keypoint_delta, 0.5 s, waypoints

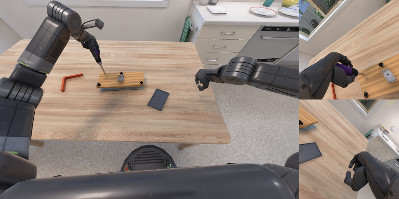R 261 417 350, 0 100 0, -6 0 100, 2, tips 18 34 107, 18 60 108, 7 43 74, -10 40 66, -21 39 60. L -298 346 516, -2 100 -7, 18 -7 -98, 23, tips 16 -27 124, 24 -64 125, 6 -66 124, -10 -43 56, -22 -42 50. Base. Head -3 53. Camera 560, 0 85 53, 100 0 0

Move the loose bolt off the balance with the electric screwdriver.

R500500500501500495500500504t500500500i499501500m500500499r500500500l500500500 L500499500497501514503499485t502479493i498511497m500511495r500500500l500500500 B500500500
